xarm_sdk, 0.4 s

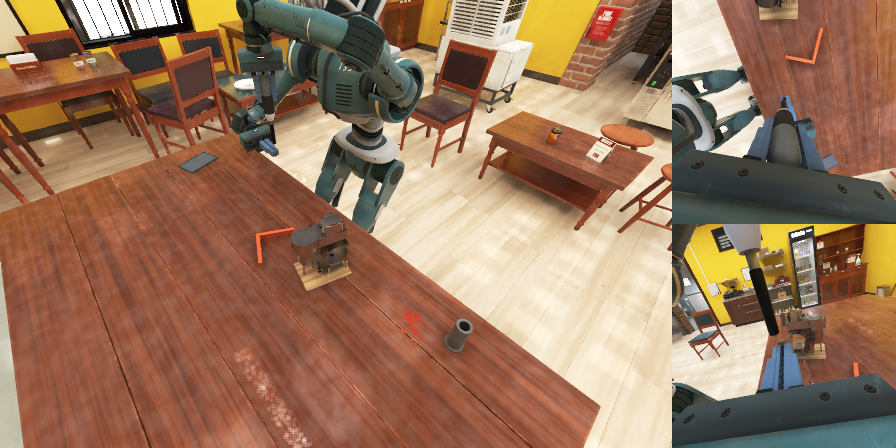R 377 0 250, 0 99 -11, 100 0 0, 3. L 374 6 427, 1 3 -100, 87 -50 -1, 30. Base. Camera 802 780 766, -48 -53 -70, -75 66 1
right.set_servo_cartesian([377.1, 0.3, 249.8, -178.4, -83.8, 88.4])
right.set_gripper_position(22)
left.set_servo_cartesian([374.1, 5.5, 426.9, -179.6, -1.6, 60.2])
left.set_gripper_position(234)
base.move(0.0, 0.0, 0.0)

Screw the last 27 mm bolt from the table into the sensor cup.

right.set_servo_cartesian([373.1, -2.1, 256.8, -178.5, -83.8, 88.5])
right.set_gripper_position(2)
left.set_servo_cartesian([374.0, 5.5, 427.8, -179.7, -1.6, 60.2])
left.set_gripper_position(3)
base.move(0.0, -0.2, 0.0)
